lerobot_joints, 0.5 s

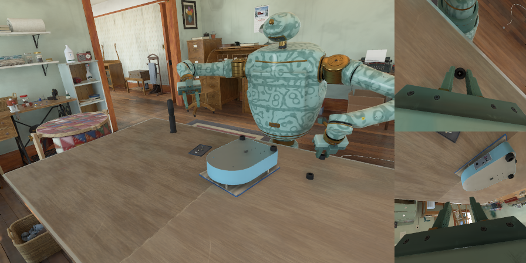R joints 98 75 -78 119 115 -62 9, 521 -251 262, 46 54 -71, -76 65 0, 44. L joints 62 71 -75 121 129 -99 -71, 301 270 44, -44 -28 -85, -54 84 0, 26. Torso joints 253. Base. Camera 1293 436 535, -70 -61 -37, -63 77 -8
{"right_j1.pos": 97.6, "right_j2.pos": 75.5, "right_j3.pos": -78.3, "right_j4.pos": 118.6, "right_j5.pos": 115.2, "right_j6.pos": -62.1, "right_j7.pos": 9.1, "right_grip.pos": 40, "left_j1.pos": 62.0, "left_j2.pos": 70.9, "left_j3.pos": -74.9, "left_j4.pos": 120.9, "left_j5.pos": 129.4, "left_j6.pos": -99.5, "left_j7.pos": -71.0, "left_grip.pos": 24, "t1.pos": 253.3, "forward.pos": 0.0, "left.pos": 0.0, "turn_left.pos": 0.0}

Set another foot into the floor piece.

{"right_j1.pos": 97.6, "right_j2.pos": 75.5, "right_j3.pos": -78.3, "right_j4.pos": 118.6, "right_j5.pos": 115.2, "right_j6.pos": -62.1, "right_j7.pos": 9.1, "right_grip.pos": 40, "left_j1.pos": 63.5, "left_j2.pos": 71.4, "left_j3.pos": -74.4, "left_j4.pos": 121.8, "left_j5.pos": 131.7, "left_j6.pos": -100.9, "left_j7.pos": -69.7, "left_grip.pos": 0, "t1.pos": 253.3, "forward.pos": 0.0, "left.pos": 0.0, "turn_left.pos": 0.0}
